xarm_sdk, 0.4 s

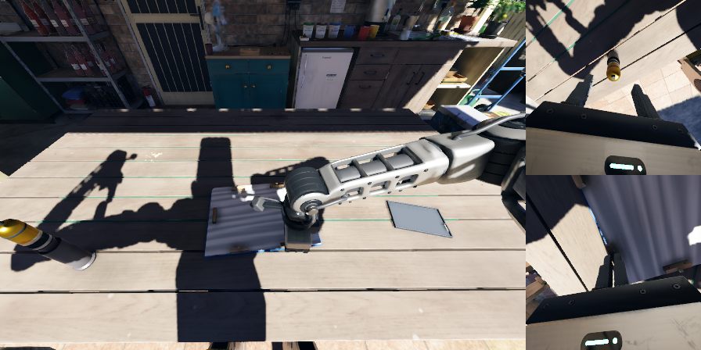R 302 -65 41, 0 1 -100, 100 -4 0, 5. L 257 460 241, -1 0 -100, -69 -72 0, 68. Base. Head 1 47. Camera 120 1 480, 68 1 -73, 2 -100 0
right.set_servo_cartesian([301.7, -65.2, 41.2, 180.0, -0.4, 87.9])
right.set_gripper_position(39)
left.set_servo_cartesian([257.4, 460.5, 241.5, 179.8, 0.2, -43.6])
left.set_gripper_position(527)
base.move(0.0, 0.0, 0.0)
head.move(0.9, 47.1)

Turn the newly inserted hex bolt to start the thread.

right.set_servo_cartesian([301.4, -65.0, 40.1, 179.8, -0.2, 37.1])
right.set_gripper_position(0)
left.set_servo_cartesian([257.3, 460.4, 241.2, 179.8, 0.2, -43.6])
head.move(0.9, 46.9)
